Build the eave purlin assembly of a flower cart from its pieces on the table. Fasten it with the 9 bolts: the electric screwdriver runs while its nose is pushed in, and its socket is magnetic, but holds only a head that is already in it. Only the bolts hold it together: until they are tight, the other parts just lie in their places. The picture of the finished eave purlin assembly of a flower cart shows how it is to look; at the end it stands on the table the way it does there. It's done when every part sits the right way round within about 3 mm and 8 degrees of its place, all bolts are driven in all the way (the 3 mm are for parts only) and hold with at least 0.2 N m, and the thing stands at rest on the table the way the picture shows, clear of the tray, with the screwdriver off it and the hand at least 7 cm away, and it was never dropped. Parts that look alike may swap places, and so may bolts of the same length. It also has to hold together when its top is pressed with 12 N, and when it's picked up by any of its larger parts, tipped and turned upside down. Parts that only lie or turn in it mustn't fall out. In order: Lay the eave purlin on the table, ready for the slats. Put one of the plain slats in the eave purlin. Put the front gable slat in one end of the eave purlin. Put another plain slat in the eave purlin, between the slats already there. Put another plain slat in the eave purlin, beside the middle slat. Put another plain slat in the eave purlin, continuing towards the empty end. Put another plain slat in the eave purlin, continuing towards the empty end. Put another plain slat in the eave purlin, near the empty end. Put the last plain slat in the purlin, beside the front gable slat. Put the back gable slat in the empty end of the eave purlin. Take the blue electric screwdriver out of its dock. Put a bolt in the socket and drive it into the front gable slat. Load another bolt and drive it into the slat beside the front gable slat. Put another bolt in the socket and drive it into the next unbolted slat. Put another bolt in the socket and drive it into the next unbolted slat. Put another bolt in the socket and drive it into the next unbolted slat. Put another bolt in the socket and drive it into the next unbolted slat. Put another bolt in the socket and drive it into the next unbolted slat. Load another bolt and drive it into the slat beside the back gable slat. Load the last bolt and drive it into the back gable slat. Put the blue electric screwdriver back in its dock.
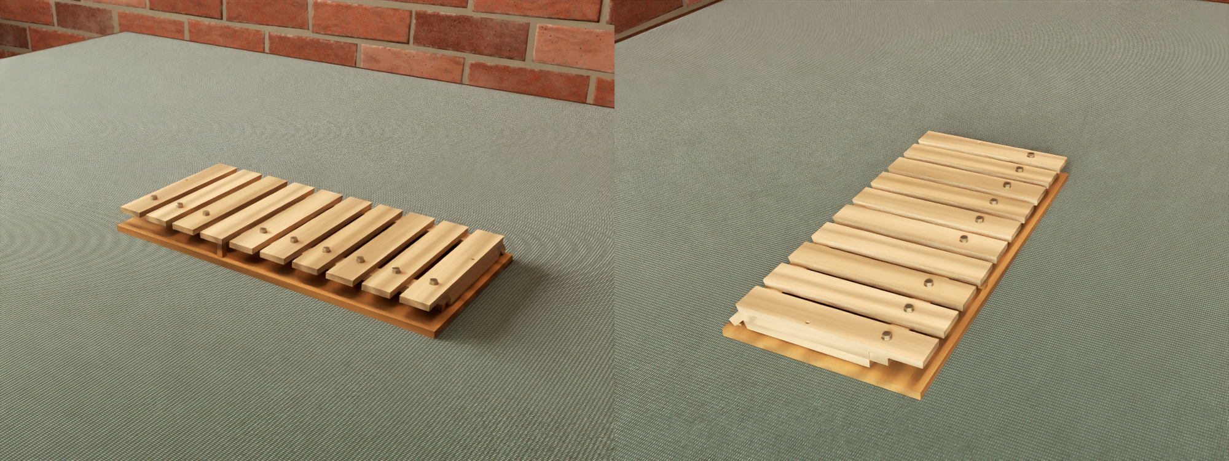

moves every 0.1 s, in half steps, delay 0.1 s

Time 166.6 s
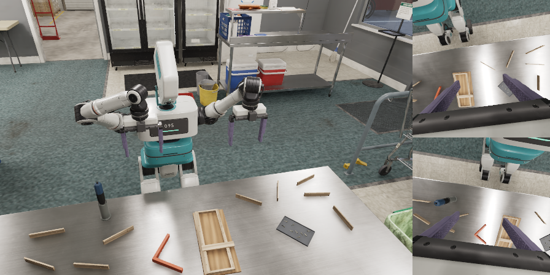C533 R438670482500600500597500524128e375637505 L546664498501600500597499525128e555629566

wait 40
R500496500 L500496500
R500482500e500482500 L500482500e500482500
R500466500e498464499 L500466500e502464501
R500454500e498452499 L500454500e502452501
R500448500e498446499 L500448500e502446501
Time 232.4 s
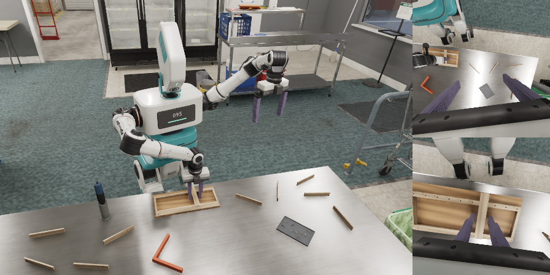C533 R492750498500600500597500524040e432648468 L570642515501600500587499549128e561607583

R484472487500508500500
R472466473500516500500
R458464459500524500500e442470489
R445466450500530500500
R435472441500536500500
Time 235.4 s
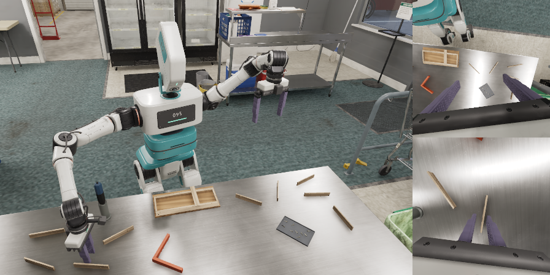C533 R393740407501600500495500400030e362655473 L570642515501600500587499549128e561607583

hold
hold
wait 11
R500500500500500500503
R499504497
R500510496500500500497
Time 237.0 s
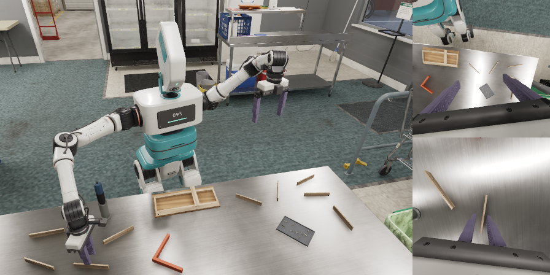C533 R393742407500600500494500400030e363655473 L570642515501600500587499549128e561607583

R500520494500498500500
R499528491
R499532493
R500534496498500499504
R501528498
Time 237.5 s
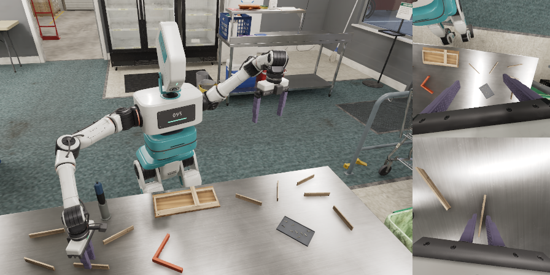C533 R393747405500600500495500400027e365658471 L570642515501600500587499549128e561607583

R501518498
R500510500
hold
hold
R498500499500500500473
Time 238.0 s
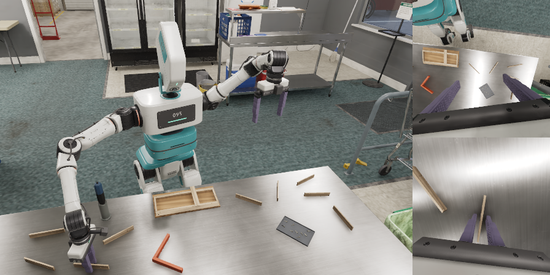C533 R393753405500600499495499400027e366660471 L570642515501600500587499549128e561607583

hold
hold
hold
hold
hold
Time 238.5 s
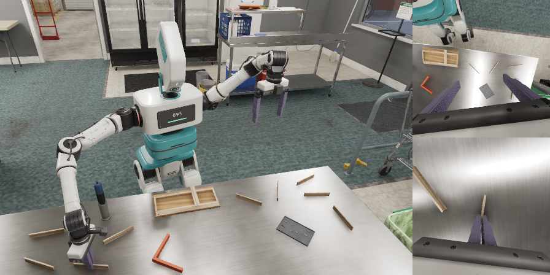C533 R393753405500600499495499400004e366660471 L570642515501600500587499549128e561607583

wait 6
R500500500493500501500
R499500502487500501500
R499500502478500500500
R499502502473500502500
R501500503471500501500
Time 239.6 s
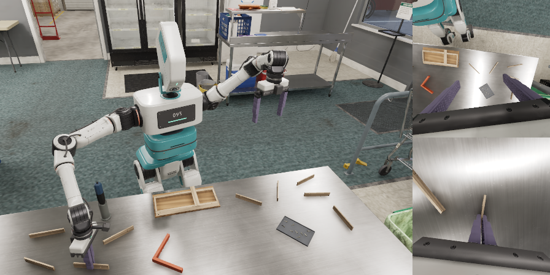C533 R393753405500599489495489401004e360658474 L570642515501600500587499549128e561607583

R501500503476500501500
R502500501483500500500
R502500501489500500514
R502500501496498500505
R499500502498500499509
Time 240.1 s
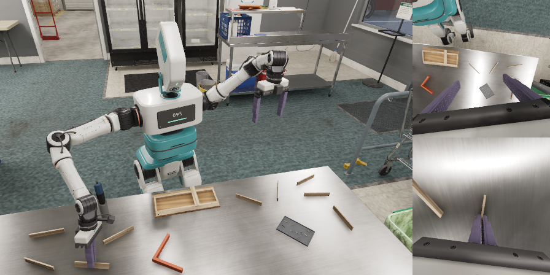C533 R393752405499595469495469405004e352659481 L570642515501600500587499549128e561607583

R501498503500500500500
R500498504
R500498504500500500511
R500498506500500500513
R500498506
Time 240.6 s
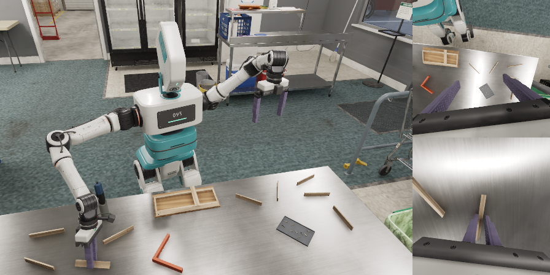C533 R393752406499595468495468405025e351659482 L570642515501600500587499549128e561607583

R500498506500500500505
hold
R500500504500500500503
R500498504
R498498504
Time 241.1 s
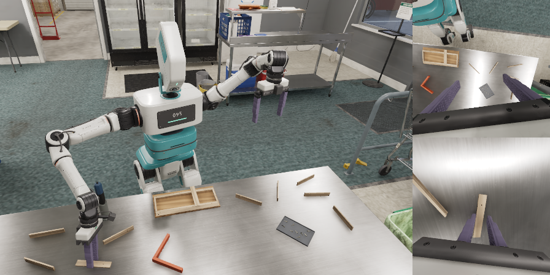C533 R393752408499595468496468405033e350659483 L570642515501600500587499549128e561607583

R499500502504500500500
R500500500511500500503
R500500500518500499500
R499500502524500499500
R500498500529500499500
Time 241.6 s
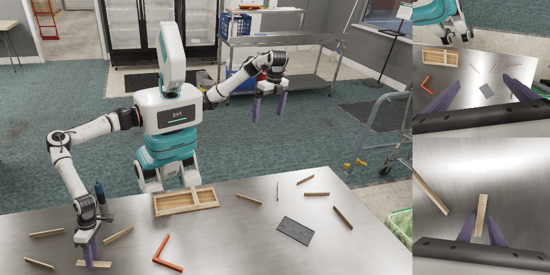C533 R393751408499598478495478403036e352658481 L570642515501600500587499549128e561607583

R502498501529500499500
R502498501522500498500
R500498500515500500505
R500498500508500501500
hold
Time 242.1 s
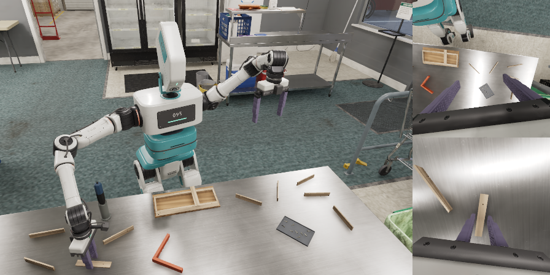C533 R393751408500600499495499400036e362658473 L570642515501600500587499549128e561607583

R500500500500500500500
R500500500500500500497
hold
hold
hold
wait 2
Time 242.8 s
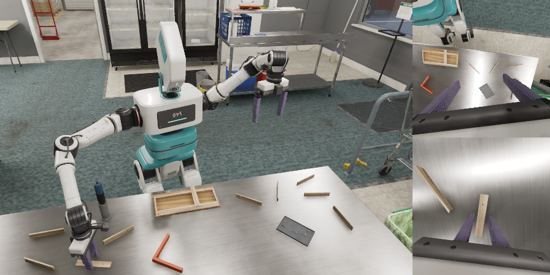C533 R393751408500600499495499400041e363658473 L570642515501600500587499549128e561607583

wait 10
R500500500500500500503
R500504500
R502512501500500500496
R502516501
R500514500
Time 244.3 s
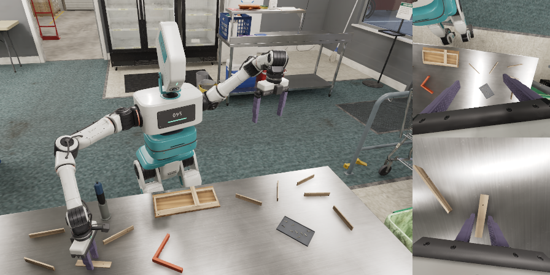C533 R393753408500600500495500400038e363659473 L570642515501600500587499549128e561607583

R500508500500498500506
hold
hold
R500500500500500500466
hold
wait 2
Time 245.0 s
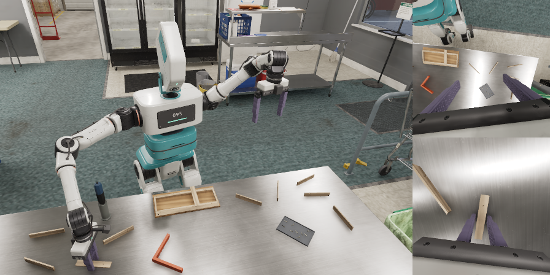C533 R393754408500600500496500400034e363660472 L570642515501600500587499549128e561607583

hold
hold
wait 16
R500498500
R500490500
R503480503
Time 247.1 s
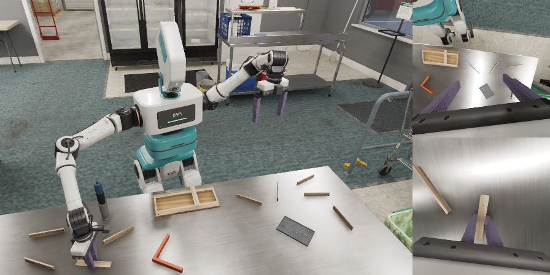C533 R393754408500600500496500400023e363660472 L570642515501600500587499549128e561607583

R511470511500494500500
R521462522501486498500
R536458534501478498500
R549460548501470498500
R560466559501464498500
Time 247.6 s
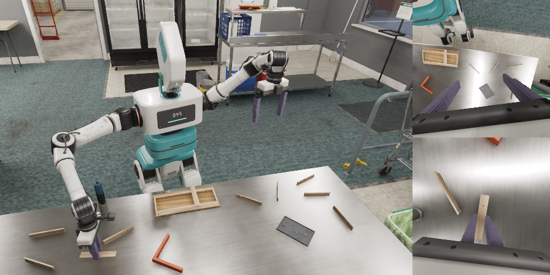C533 R400744414501600499509499400023e360656475 L570642515501600500587499549128e561607583

R566474566502460496500
R570482567502458496500
R572486568502458496500
R571490570502458496500
R570492572502458496500e512490492
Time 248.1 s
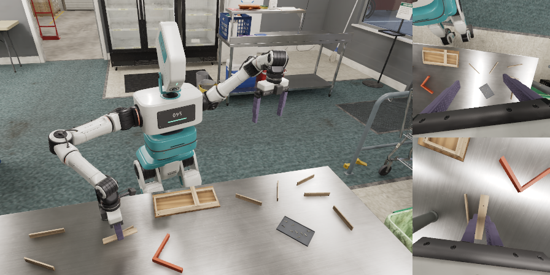C533 R418738433504600500546498411023e357655477 L570642515501600500587499549128e561607583

R571494570502458496500
R571496570500458496500
R572498573500458496500e528490483
R572496573500460496500
R573494571500460496500
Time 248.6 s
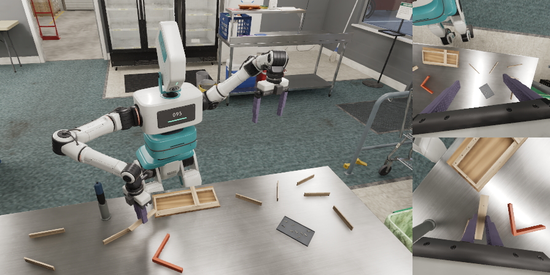C533 R438737452506600501577496437023e362652473 L570642515501600500587499549128e561606583

R572496568500458496500
R572496568500458496500e555488477
R573496569498458495500
R572496568498458495500
R571500570498458495500
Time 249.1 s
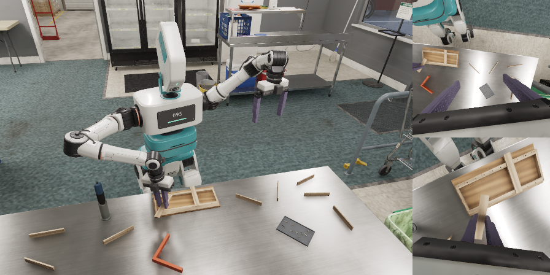C533 R456736470509600502594492468023e377649467 L570642515501600500587499549128e561607583

R571506570498458495500e578492484
R569512569498460495500
R566516566498462495500
R559518561498464495500
R548520547497472497500
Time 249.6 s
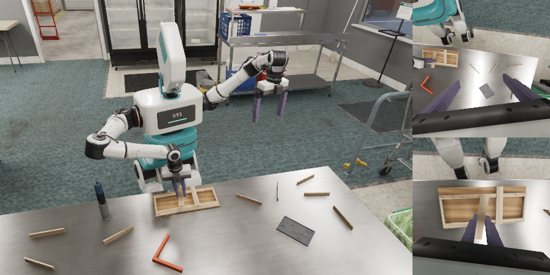C533 R477738490512599504599488510023e399649463 L570642515501600500587499549128e561607582

R534522533497480497500
R518522518499488497500
R508522507
R503518503
R502514501
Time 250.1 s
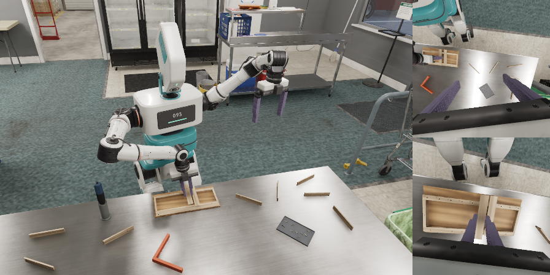C533 R483744497513599504596486524023e411652462 L570642515501600500587499549128e561607582

R500510500
R500506500
hold
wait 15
R500504500501498498500
R500508500
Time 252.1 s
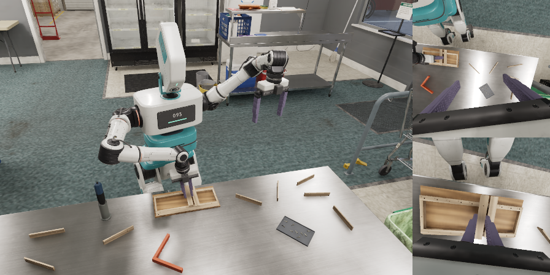C533 R484746497513599504596486523023e411654462 L570642515501600500587499549128e561607582

R498510499
R498510499498500499500
R500508500
Re502494501
Le502498501
